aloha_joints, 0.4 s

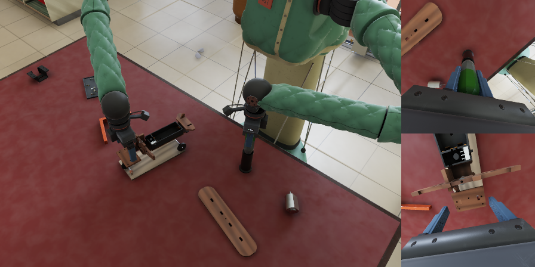R joints 91 33 -108 92 -90 72 -107, 832 -122 111, -1 0 -100, 24 97 0, 92. L joints 82 57 -95 132 -102 84 13, 555 201 164, 0 0 -100, -89 -45 0, 33. Torso joints 693. Camera 1254 583 1057, -51 -44 -74, -65 76 0
[1.425, 0.991, -1.651, 2.312, -1.774, 1.469, 0.228, 0.30, 1.589, 0.578, -1.890, 1.603, -1.572, 1.261, -1.875, 0.84, 0.693]

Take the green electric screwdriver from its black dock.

[1.472, 0.999, -1.603, 2.335, -1.698, 1.518, 0.233, 0.18, 1.628, 0.671, -1.883, 1.698, -1.571, 1.285, -1.622, 0.73, 0.693]
